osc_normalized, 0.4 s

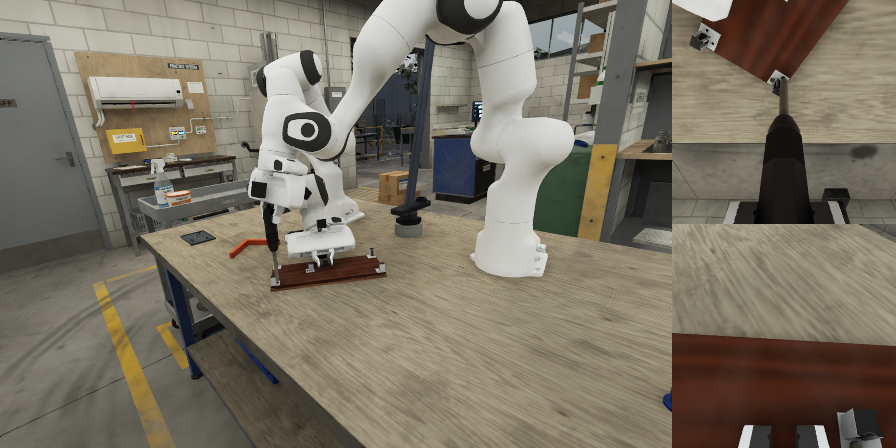R 405 3 790, 42 72 -55, 87 -50 0, 14. L 550 -10 960, 27 -1 -96, 0 100 0, 28. Camera 923 667 1168, -62 -72 -30, -74 67 -7

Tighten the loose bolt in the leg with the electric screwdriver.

[0.000, 0.000, 0.000, 0.000, 0.000, 0.000, 0.66, -0.003, -0.004, -0.020, 0.000, 0.000, -0.007, 1.00]
